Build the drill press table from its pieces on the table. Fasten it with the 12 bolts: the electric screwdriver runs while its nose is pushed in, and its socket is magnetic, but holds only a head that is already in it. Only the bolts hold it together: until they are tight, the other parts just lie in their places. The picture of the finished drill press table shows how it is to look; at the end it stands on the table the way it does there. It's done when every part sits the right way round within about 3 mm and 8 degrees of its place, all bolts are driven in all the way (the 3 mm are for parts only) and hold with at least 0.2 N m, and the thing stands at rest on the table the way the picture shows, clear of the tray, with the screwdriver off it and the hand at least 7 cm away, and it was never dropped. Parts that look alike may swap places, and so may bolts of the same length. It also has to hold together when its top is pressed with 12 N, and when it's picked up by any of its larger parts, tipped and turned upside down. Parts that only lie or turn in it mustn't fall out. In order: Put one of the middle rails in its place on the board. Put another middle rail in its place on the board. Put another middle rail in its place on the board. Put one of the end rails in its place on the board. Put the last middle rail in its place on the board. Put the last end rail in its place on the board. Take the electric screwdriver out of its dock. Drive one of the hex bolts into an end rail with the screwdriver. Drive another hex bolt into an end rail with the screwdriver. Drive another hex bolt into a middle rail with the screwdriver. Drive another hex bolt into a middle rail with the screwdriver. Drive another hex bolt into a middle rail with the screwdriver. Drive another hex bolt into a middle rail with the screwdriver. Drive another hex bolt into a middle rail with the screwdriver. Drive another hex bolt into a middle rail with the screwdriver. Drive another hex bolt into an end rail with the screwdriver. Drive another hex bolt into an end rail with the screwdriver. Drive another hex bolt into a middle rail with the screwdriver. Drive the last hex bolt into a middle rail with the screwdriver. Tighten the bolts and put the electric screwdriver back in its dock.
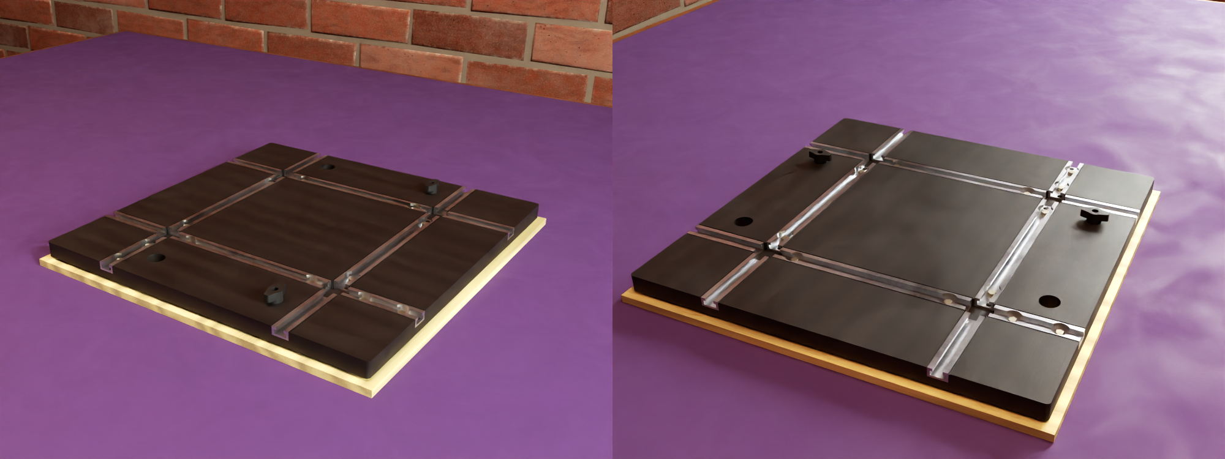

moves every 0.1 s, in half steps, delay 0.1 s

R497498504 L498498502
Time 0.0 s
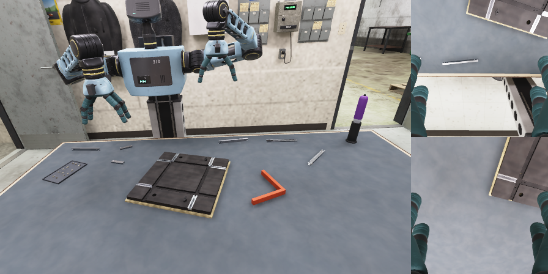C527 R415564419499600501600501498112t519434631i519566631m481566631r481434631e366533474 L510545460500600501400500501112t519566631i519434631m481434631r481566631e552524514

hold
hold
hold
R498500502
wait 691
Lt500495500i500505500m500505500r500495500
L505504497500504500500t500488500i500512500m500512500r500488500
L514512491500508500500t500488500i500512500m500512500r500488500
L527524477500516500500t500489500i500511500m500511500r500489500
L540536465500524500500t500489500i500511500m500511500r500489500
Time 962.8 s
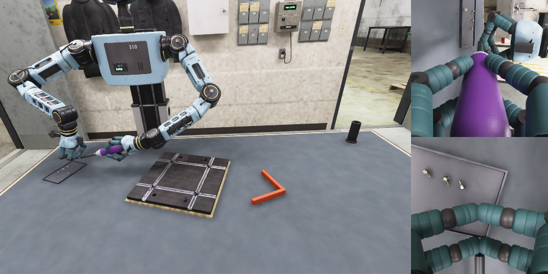C527 R346626459481598504511498599000t519494607i519504607m481505608r481495608e297546496 L391615453404526508474403504010t521512629i519486630m481493628r481507628e503570488

R504498501
R504498501
R506496501
hold
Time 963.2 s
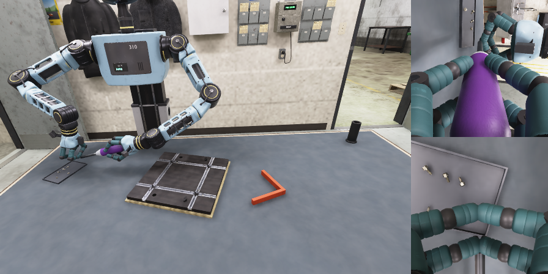C527 R347626459481598504511498599000t519494607i519504607m481505608r481495608e297546495 L391615453404526508474403504010t521512629i519486630m481493628r481507628e503570488

hold
R504498503
hold
hold
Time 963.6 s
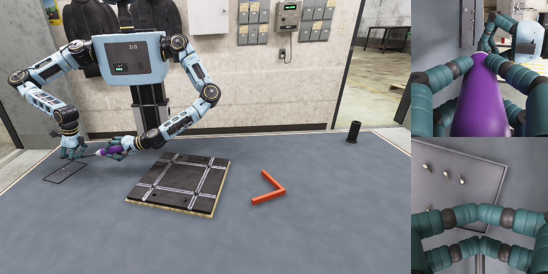C527 R348626459481598504511498599000t519494607i519504607m481505608r481495608e298546495 L391615453404526508474403504010t521512629i519486630m481493628r481507628e503570488

hold
hold
hold
hold
Rm500491493
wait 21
Rt500505497i500493495m500492495r500508495
R504498501t500504498i500494496m500494496r500506496
Rt500503498i500495497m500495496r500505496
Rt500503499i500496498m500496497r500504497
R502498502
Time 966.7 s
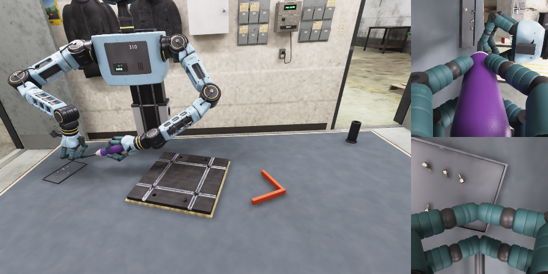C527 R348626459481598504511498599000t519493608i519505608m481505608r481495608e298546495 L391615453404526508474404504010t521512629i519486630m481493628r481507628e503570488

R497498504i500496498m500497498
R493500505t500503498r500503498
R489502504
R487502503i500496497
R485502503
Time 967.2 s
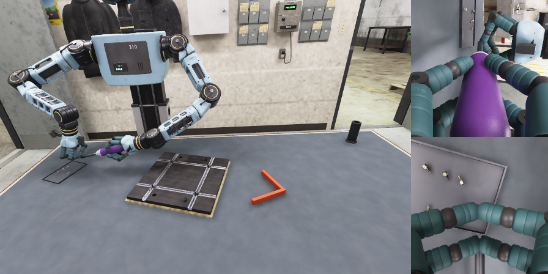C527 R347626459481598504511498599000t519493609i519505609m481505608r481495608e297546496 L391615453404526508474404504010t521512629i519486630m481493628r481507628e503570488

R485502501
R486504499i500497497
R486504499i500497497
R488504499i500497498
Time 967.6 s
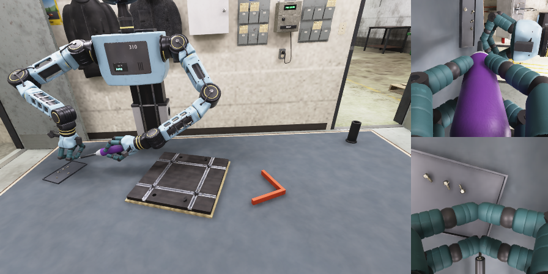C527 R345627459481598504511498599000t519493609i519505609m481505608r481495608e296545497 L391615453404526508474403504010t521512629i519486630m481493628r481507628e503570488

R492502500
hold
Rt500502499
hold
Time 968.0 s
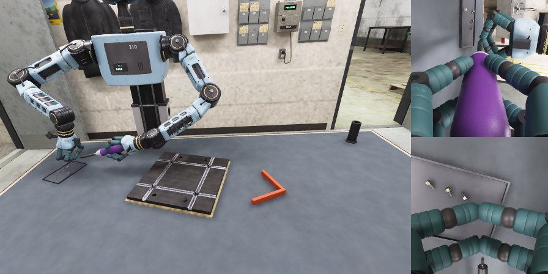C527 R343627459481598504511498599000t519494609i519505609m481505608r481495608e296545498 L391615453404526508474403504010t521512629i519486630m481493628r481507628e503570488

hold
hold
hold
hold
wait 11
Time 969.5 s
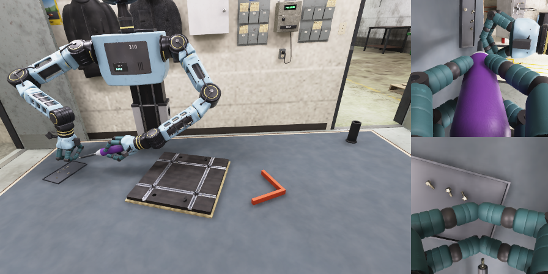C527 R343627459481598504511498599000t519493609i519506609m481505608r481495608e296545498 L391615453404526508474403504010t521512629i519486630m481493628r481507628e503570488

hold
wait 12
R500498500500502500500 L504496503
R500496498498504500500t500500499i500499499m500500499r500500499 L512490502495502497500
R499496496498510500500t500497500i500503500m500503500r500497500 L522480501487504493500
